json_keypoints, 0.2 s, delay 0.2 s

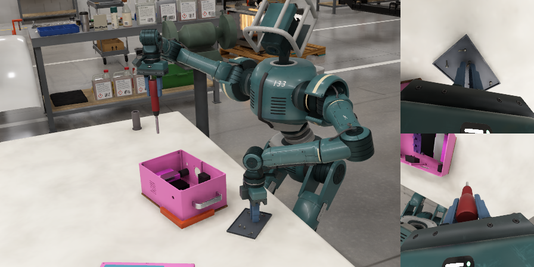R 419 -299 327, 2 1 -100, 49 -87 0, 34. L 420 221 16, 0 0 -100, 49 87 0, 10. Base. Camera 1348 1114 833, -58 -72 -38, -76 64 -5
{"right": {"points": [417.1, -300.5, 447.2, 405.6, -275.4, 327.3, 432.3, -322.4, 327.1]}, "left": {"points": [419.5, 220.9, 135.7, 427.2, 234.4, 15.8, 412.5, 208.1, 15.7]}, "base": [0.0, 0.0, 0.000]}

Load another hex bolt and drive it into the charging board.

{"right": {"points": [416.8, -300.3, 448.3, 413.7, -289.9, 328.4, 423.8, -307.6, 328.3]}, "left": {"points": [418.7, 221.5, 134.0, 424.0, 230.6, 14.1, 414.2, 213.0, 14.0]}, "base": [0.0, 0.1, 0.000]}
